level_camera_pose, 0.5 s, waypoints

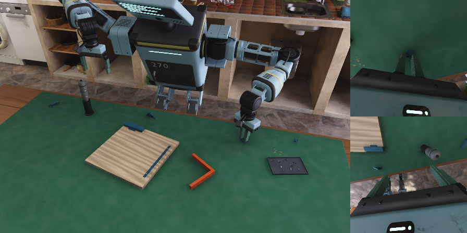R -385 612 1189, 0 100 0, -96 0 28, 110. L 314 867 973, 0 100 -1, -62 1 79, 15. Base. Camera 889, -1 60 80, 100 1 0
R404653547500600500404500528110 L579717493500600499438501579015 B500500500

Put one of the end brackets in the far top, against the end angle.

L579711493500600499438501579012
